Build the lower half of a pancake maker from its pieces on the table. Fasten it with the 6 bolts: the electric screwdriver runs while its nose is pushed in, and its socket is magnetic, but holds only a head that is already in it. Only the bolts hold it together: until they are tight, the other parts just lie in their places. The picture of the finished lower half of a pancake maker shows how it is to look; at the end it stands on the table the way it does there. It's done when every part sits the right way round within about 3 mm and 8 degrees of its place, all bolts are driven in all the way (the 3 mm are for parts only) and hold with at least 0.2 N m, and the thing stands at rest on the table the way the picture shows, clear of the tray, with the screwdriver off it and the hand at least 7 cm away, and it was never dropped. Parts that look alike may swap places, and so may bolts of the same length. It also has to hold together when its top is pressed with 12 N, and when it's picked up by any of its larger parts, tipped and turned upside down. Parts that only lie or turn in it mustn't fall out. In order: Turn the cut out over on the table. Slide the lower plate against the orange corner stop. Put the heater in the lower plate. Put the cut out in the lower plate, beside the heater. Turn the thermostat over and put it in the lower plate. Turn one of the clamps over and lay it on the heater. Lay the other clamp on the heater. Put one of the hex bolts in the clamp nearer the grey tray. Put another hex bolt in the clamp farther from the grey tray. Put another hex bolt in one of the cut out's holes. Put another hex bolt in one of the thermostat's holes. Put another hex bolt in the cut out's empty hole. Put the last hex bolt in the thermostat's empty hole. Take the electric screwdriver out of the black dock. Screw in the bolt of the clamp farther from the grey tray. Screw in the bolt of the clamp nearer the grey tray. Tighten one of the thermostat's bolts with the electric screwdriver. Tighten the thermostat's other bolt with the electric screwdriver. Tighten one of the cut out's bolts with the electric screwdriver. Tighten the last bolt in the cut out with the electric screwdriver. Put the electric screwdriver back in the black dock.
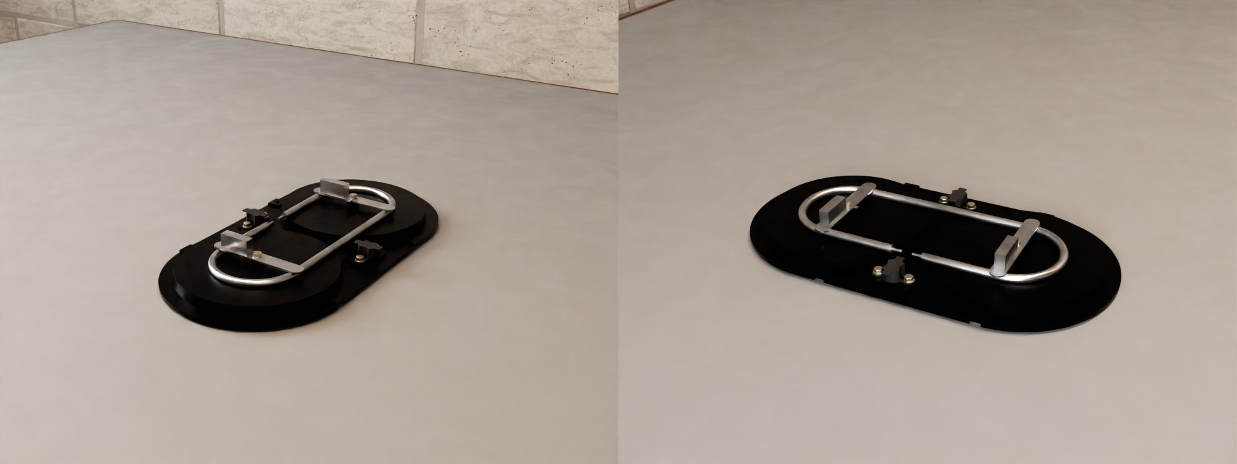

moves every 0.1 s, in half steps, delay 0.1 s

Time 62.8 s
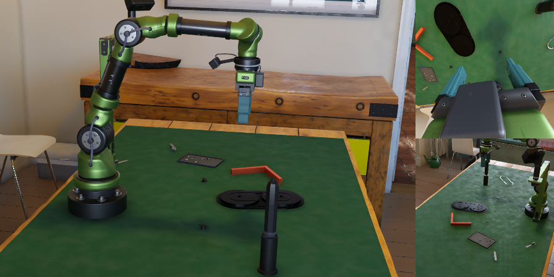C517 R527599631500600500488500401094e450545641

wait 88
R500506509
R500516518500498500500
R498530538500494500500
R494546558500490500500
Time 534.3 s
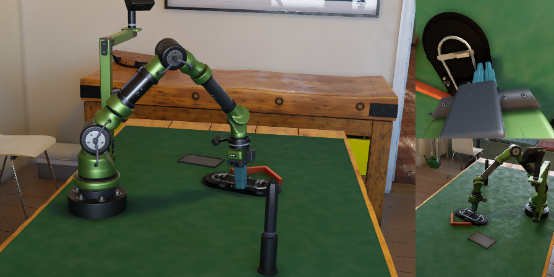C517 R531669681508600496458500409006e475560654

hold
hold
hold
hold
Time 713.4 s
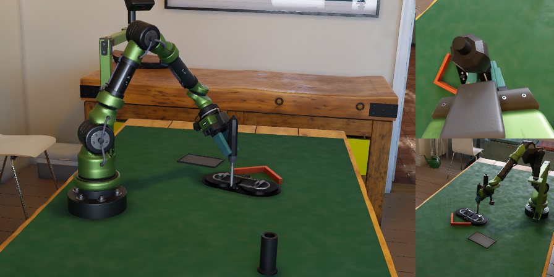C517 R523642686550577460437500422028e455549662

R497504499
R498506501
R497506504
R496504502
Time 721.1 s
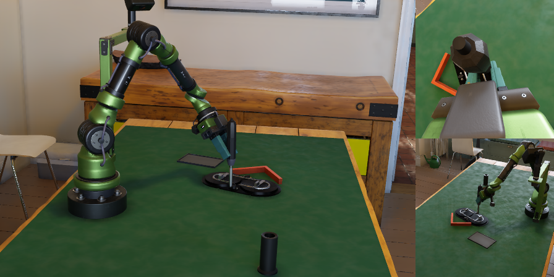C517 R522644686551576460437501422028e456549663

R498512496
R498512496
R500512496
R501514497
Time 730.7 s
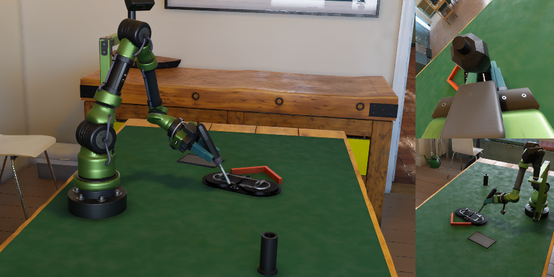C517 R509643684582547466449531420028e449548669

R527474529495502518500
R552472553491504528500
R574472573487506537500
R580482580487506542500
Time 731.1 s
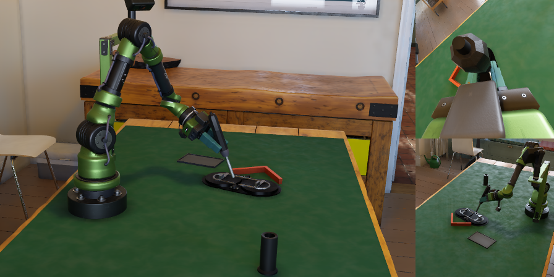C517 R518638692572557461442518420028e449548667

R578494576487506542500
R570504569487504537500
R558508561488502530500
R541508545492502519500
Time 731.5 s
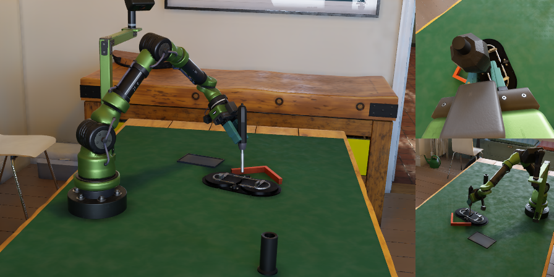C517 R533638708550572451437492423028e463559677

R521508526496500511500
R507504510
R502500504
hold
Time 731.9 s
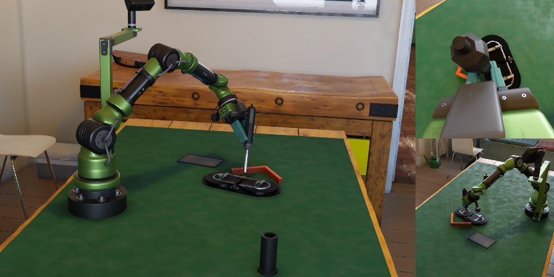C517 R537639713544574449437485424028e469568684

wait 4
R500500500498502501500
hold
R500498500500500500500
R500498500
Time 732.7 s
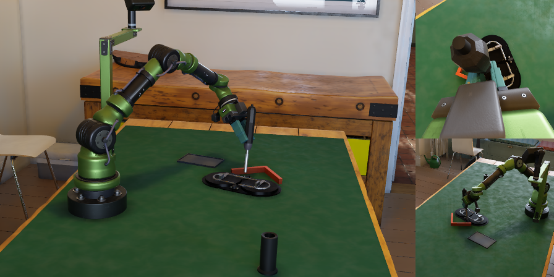C517 R537640713544574448437484424028e469568684

hold
hold
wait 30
R498498496503500496500
R493500486512500492500
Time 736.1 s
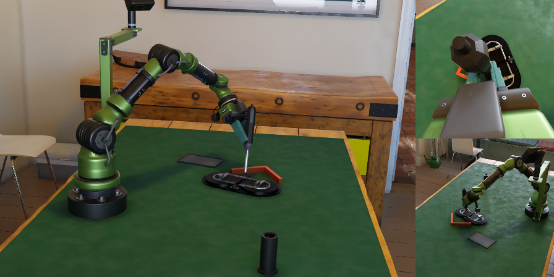C517 R537639713544574449437485424028e469568684

R489504476523500487500
R484508470530500484500
R482508471532500483500e477452438
R482508471530500484500
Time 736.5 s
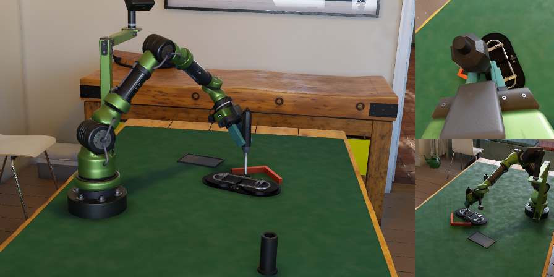C517 R534641707552577462437505423028e466560676

R484508476525500488500
R490506487514502493500
hold
hold
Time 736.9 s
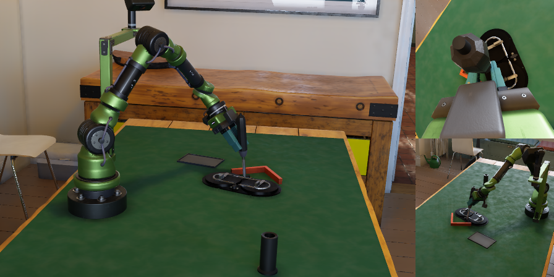C517 R532643703557577474437521425028e461553667

R500498500
hold
hold
R500500500
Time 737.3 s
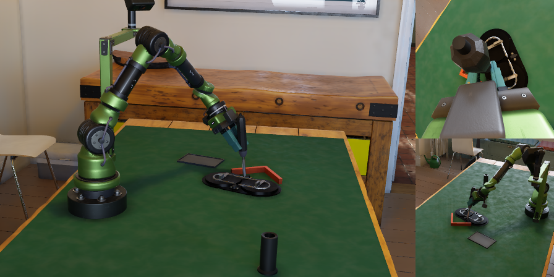C517 R532643703557578473437521425028e461554667

R503502501
R504504503
hold
R504498509493498503500
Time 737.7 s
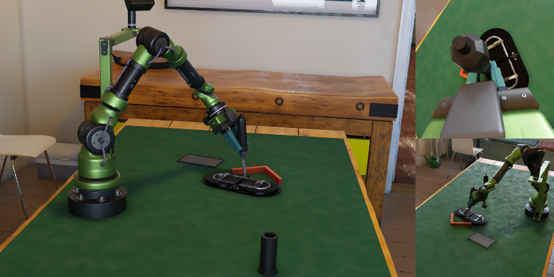C517 R532643704557578473437521425028e462554667

R509496518482498509500
R512496525475500512500
R515498526473500513500
R511500519480500509500
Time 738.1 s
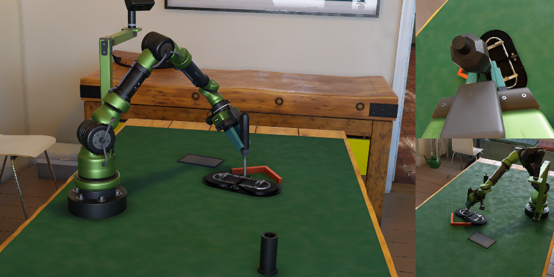C517 R534643708552577463436506423028e465558672

R503502507
hold
hold
R502498499500500500500
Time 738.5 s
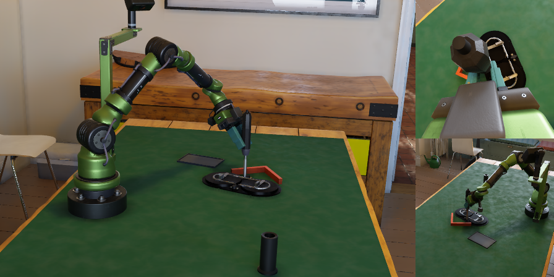C517 R535643709549576458436499423028e467562677

hold
hold
hold
hold
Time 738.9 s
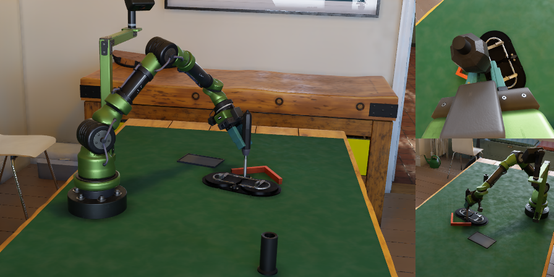C517 R535643709549577458436499423028e468562677

hold
hold
hold
hold
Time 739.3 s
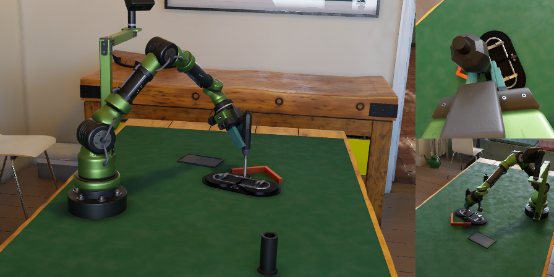C517 R535643709549577458436499423028e468562677

hold
hold
hold
hold
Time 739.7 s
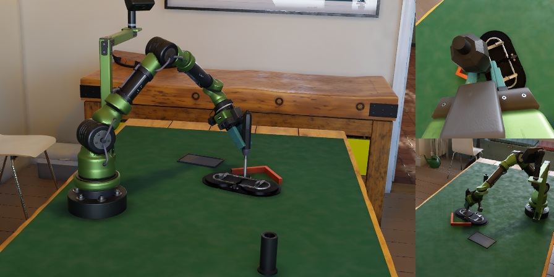C517 R535643709549577458436499423028e468562677

hold
hold
hold
hold
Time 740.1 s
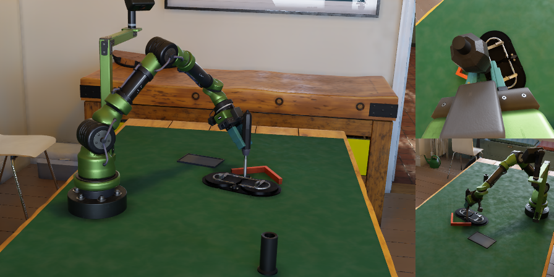C517 R535643709549577458436499423028e468562677

hold
hold
hold
hold
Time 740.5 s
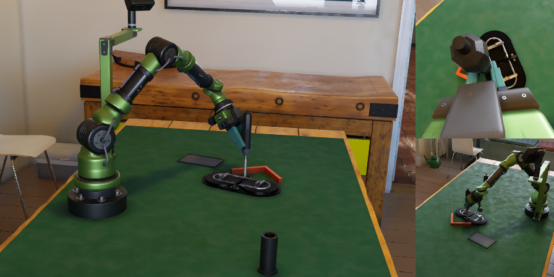C517 R535643709549577458436499423028e468562677

hold
hold
hold
hold
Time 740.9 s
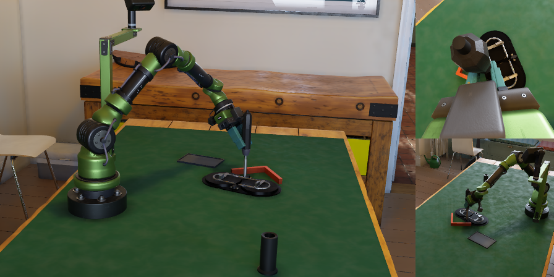C517 R535643709549577458436499423028e468562677

hold
hold
hold
hold
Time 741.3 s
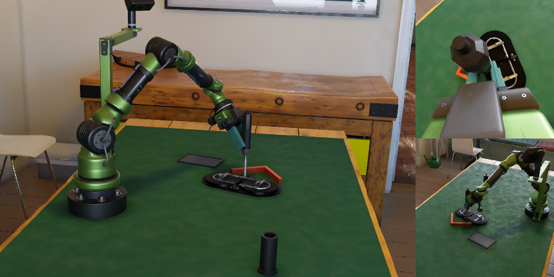C517 R535643709549577458436499423028e468562677

hold
hold
hold
hold
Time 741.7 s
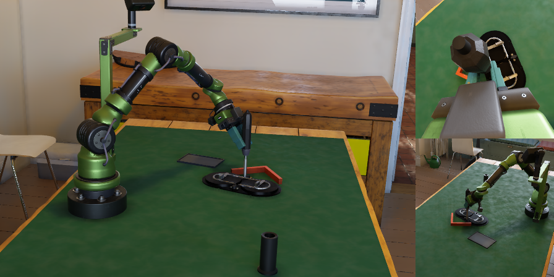C517 R535643709549577458436499423028e468562677

hold
hold
hold
hold
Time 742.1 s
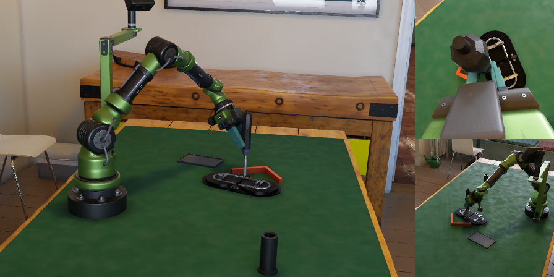C517 R535643709549577458436499423028e468562677

hold
hold
hold
hold
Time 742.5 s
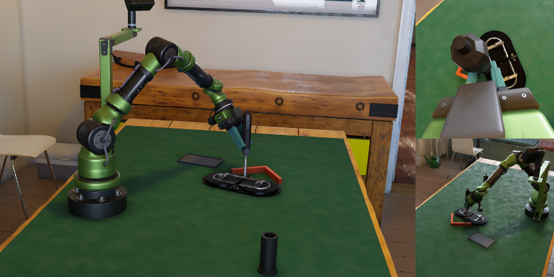C517 R535643709549577458436499423028e468562677

hold
hold
hold
hold
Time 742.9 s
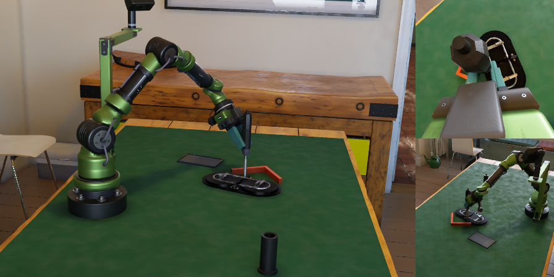C517 R535643709549577458436499423028e468562677

R498500496501500497500
R496504495
R496508495501500497500
R497514495
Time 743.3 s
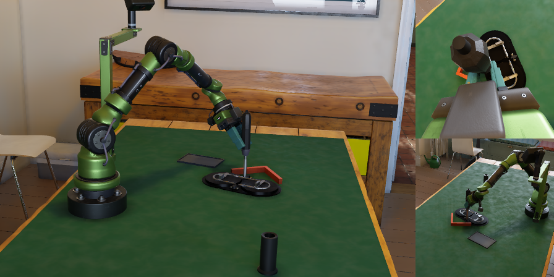C517 R534643709550576460437501423028e467562676

R498514496
hold
R499512498
hold
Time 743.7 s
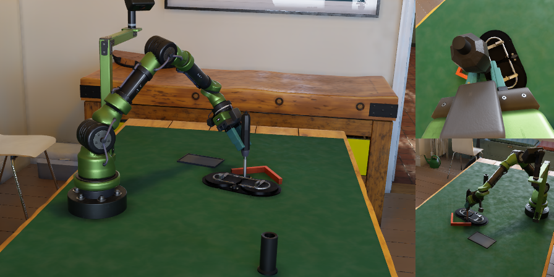C517 R534644709551576460437501423028e467561676

R501512497
hold
R500512496
hold
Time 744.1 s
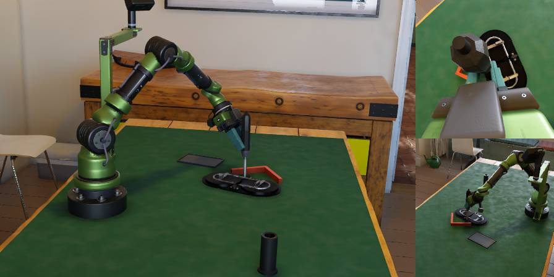C517 R534644709550576459437501423028e467562676

R499512498
hold
hold
R498512496
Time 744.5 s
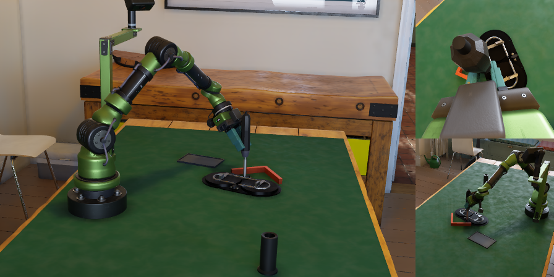C517 R534644709551576459437501423028e467562677

hold
hold
hold
R498512496
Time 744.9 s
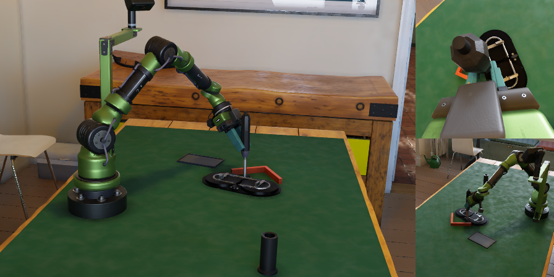C517 R534645709551576460437501423028e467562677

hold
hold
R498512496499500503500
hold
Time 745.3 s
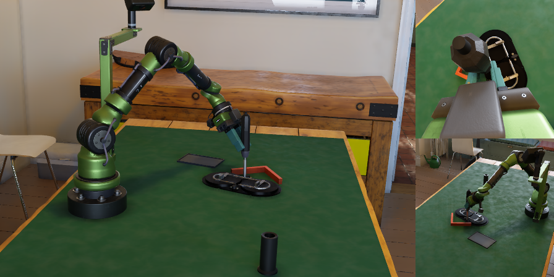C517 R534645709551576460437501423028e467562676

hold
hold
hold
hold
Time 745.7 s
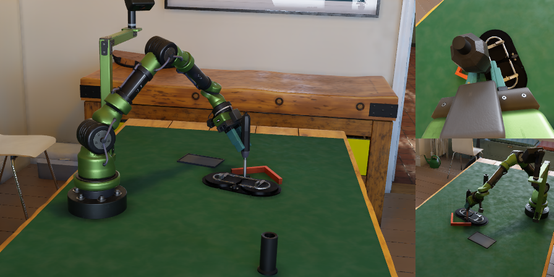C517 R534645709551576460437501422028e467562676

hold
hold
hold
hold
